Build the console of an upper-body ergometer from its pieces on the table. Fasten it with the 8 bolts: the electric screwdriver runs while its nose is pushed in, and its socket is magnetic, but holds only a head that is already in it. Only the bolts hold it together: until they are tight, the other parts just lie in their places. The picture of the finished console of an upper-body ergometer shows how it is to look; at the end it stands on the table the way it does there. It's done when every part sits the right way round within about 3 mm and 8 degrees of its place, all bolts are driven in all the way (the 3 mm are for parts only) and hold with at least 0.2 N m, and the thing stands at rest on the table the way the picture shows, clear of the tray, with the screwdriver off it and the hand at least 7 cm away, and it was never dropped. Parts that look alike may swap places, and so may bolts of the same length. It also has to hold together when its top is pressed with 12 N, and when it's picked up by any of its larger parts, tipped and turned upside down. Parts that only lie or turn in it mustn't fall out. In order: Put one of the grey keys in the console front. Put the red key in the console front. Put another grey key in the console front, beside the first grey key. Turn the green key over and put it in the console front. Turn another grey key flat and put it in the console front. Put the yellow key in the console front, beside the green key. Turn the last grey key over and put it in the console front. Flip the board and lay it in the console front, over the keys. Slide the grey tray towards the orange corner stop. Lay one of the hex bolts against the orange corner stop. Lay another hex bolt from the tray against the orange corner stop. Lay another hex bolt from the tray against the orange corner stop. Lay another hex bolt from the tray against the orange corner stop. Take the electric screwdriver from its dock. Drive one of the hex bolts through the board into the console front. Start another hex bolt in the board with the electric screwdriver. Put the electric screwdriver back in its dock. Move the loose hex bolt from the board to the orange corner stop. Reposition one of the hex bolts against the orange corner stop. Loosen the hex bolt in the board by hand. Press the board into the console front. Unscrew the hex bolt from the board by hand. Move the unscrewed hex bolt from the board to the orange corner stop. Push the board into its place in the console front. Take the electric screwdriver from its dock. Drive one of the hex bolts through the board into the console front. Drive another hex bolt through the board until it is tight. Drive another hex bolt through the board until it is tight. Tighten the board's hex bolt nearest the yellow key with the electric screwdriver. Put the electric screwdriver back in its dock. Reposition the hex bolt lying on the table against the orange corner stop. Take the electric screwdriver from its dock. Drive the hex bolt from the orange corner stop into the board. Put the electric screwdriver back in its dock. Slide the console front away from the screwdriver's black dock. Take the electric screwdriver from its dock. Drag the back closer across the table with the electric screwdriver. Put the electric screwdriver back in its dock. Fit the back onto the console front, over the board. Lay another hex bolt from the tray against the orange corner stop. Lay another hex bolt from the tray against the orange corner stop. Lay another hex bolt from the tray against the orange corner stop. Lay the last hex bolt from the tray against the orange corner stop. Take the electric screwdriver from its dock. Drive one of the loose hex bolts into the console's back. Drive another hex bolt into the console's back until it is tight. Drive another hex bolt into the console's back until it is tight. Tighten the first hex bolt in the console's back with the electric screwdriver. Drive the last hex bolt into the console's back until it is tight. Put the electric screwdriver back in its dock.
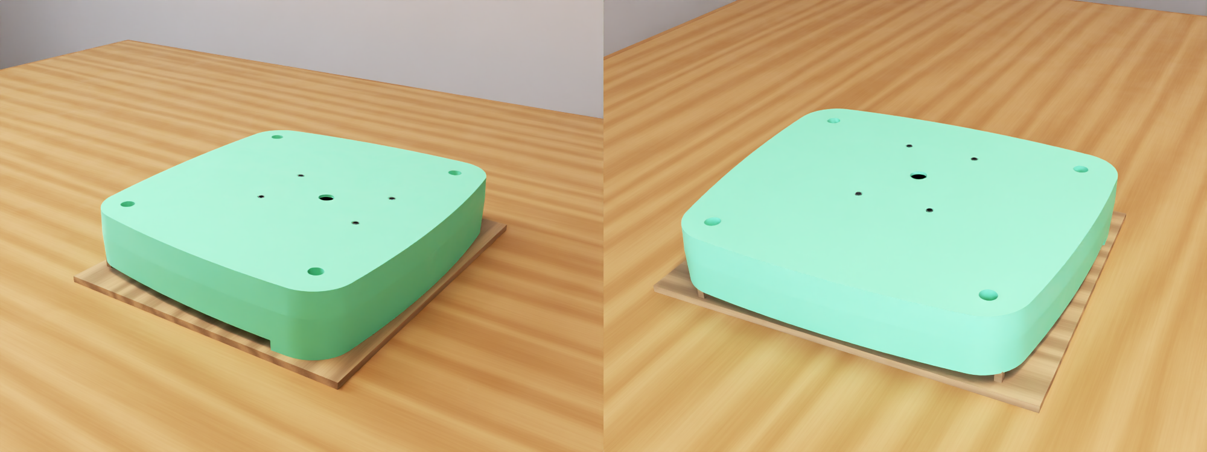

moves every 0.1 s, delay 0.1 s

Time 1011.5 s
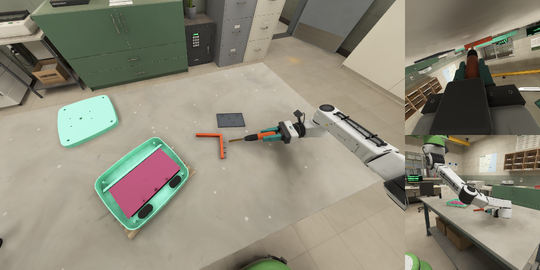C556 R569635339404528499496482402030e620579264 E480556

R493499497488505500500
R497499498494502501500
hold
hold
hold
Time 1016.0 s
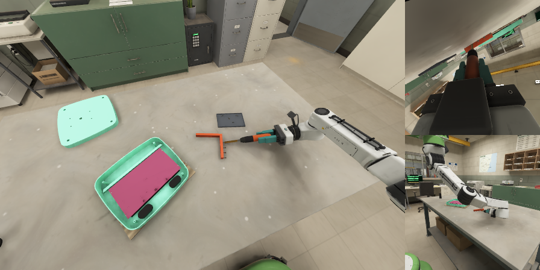C556 R565636338404528500490467406030e621580262 E480556

hold
hold
hold
hold
hold
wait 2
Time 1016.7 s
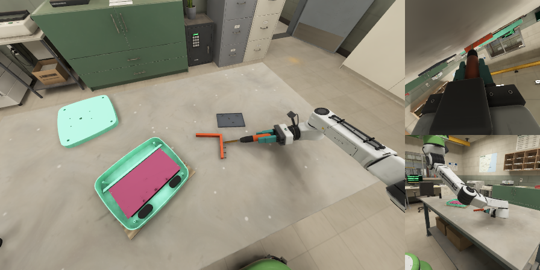C556 R564636338404528500490467406030e621580262 E480556

hold
hold
hold
hold
hold
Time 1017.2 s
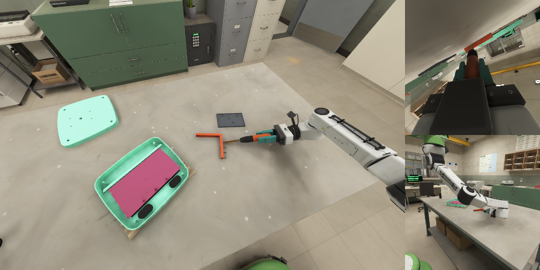C556 R564636338404528500490467406030e621580262 E480556

hold
hold
hold
hold
hold
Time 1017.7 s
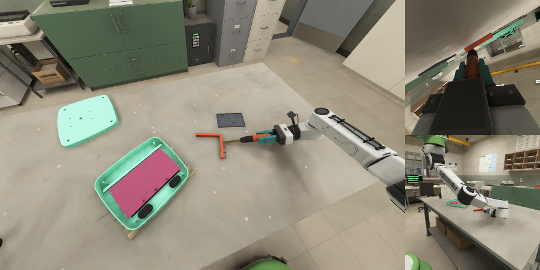C556 R564636338404528500490467406030e621580262 E480556

hold
hold
hold
hold
hold
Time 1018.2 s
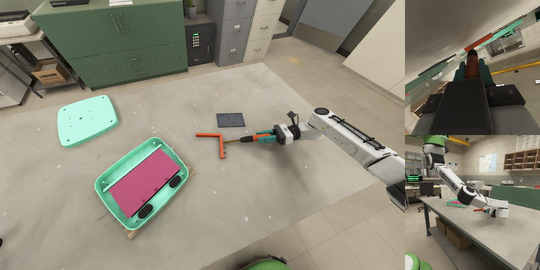C556 R564636338404528500490467406030e621580262 E480556

hold
hold
hold
hold
hold
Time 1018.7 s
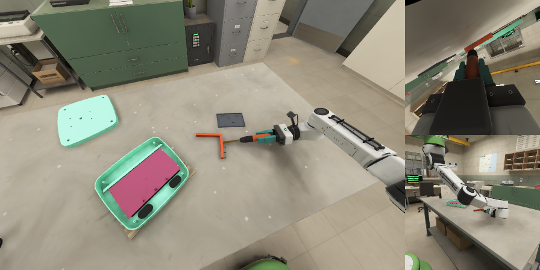C556 R564636338404528501490467406030e621580262 E480556

hold
hold
hold
hold
hold
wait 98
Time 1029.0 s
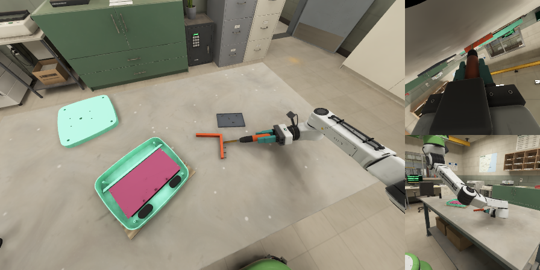C556 R564636338404528501490467406030e621580262 E480556

hold
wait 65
R502499499
R505497499501500499500
R509495496504499499500
R512496492510498499500
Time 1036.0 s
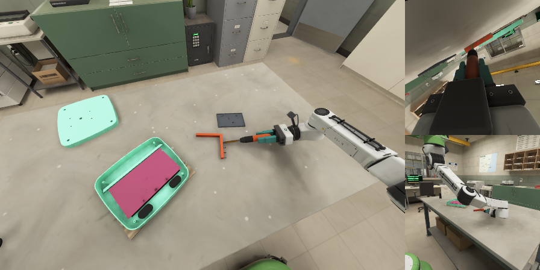C556 R565636337404529501490468406030e622579260 E480556

R513496487515497500500
R513496485517497500500
R512497485516497500500
R510497488514497501500
R507498493510498501500
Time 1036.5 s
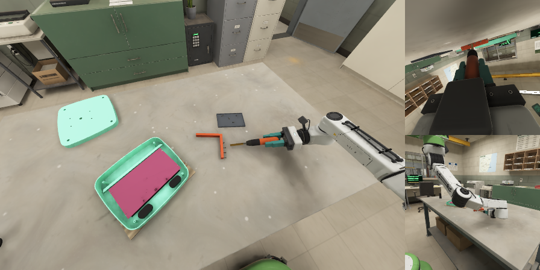C556 R571635331405530504494492401030e625581251 E480556

hold
R501499499
hold
hold
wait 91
R499499500501499500500
